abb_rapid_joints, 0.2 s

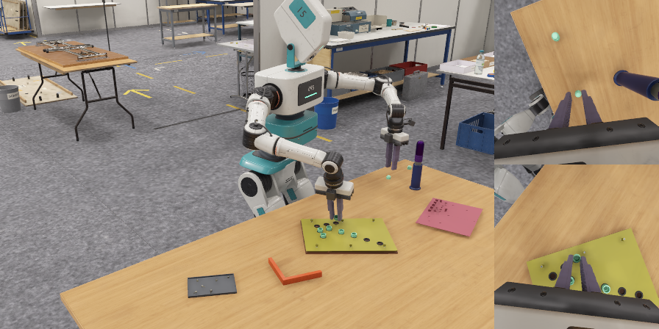R joints 71 61 -81 75 -79 80 -89, 489 -372 45, -6 30 -95, 99 17 0, 18. L joints 82 38 -93 95 -97 82 -57, 479 173 60, 0 0 -100, 91 -42 0, 26. Torso joints 331. Base. Camera 1215 -1841 925, -57 73 -38, 79 61 -2
T_ROB_R: MoveAbsJ [71.0,60.6,-80.8,74.6,-78.8,79.7,-89.2], vmax, fine, tool0;
T_ROB_R: g_MoveTo 18.3;
T_ROB_L: MoveAbsJ [82.2,37.8,-93.2,95.1,-96.7,82.3,-56.7], vmax, fine, tool0;
T_ROB_L: g_MoveTo 25.8;
Set_torso [331.4];
Set_base [0.0,0.0,0.0];

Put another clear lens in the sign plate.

T_ROB_R: MoveAbsJ [70.8,60.5,-80.9,74.4,-78.8,79.5,-89.3], vmax, fine, tool0;
T_ROB_R: g_MoveTo 0.5;
T_ROB_L: MoveAbsJ [82.0,37.1,-93.5,94.6,-97.1,82.4,-57.0], vmax, fine, tool0;
T_ROB_L: g_MoveTo 17.8;
